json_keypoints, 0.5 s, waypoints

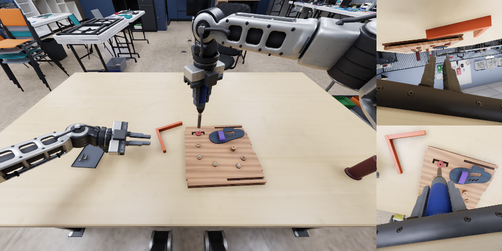R 499 -45 971, 1 1 -100, 50 -87 0, 32. L 428 156 837, 20 -90 -39, 94 7 34, 15. Base. Head 0 47. Camera 120 -1 1248, 68 0 -73, 0 -100 0
{"right": {"points": [497.2, -46.9, 1090.8, 485.9, -23.0, 970.9, 511.8, -67.7, 970.7]}, "left": {"points": [403.8, 263.9, 883.7, 444.7, 157.1, 843.4, 412.0, 154.8, 831.4]}, "base": [0.0, 0.0, 0.000], "head": [0.000, 0.819]}

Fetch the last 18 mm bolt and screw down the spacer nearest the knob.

{"right": {"points": [499.9, -51.2, 1081.1, 491.5, -31.8, 961.1, 512.3, -67.7, 961.1]}, "left": {"points": [404.4, 328.5, 925.7, 434.8, 244.9, 843.2, 407.7, 258.9, 826.5]}, "base": [-0.2, 0.0, 0.000]}
